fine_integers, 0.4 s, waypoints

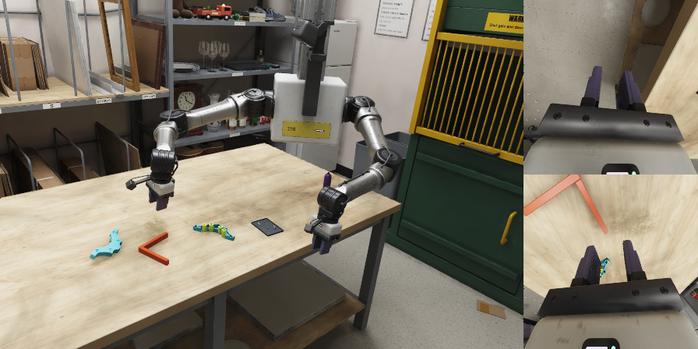R 545 -541 161, -18 -16 -97, -70 -67 24, 36. L 644 19 81, 9 -11 -99, -80 -59 -1, 27. Base. Camera 1827 -230 834, -92 3 -39, 0 100 7
54510,-54148,16074,26878,-11449,-1488,3626,64391,1911,8104,27497,-13901,1958,2725,0,0,0

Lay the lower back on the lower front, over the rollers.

53352,-63144,11480,27710,-4704,-866,3626,64383,1900,8121,27498,-13901,1952,2725,-4,-3,-1
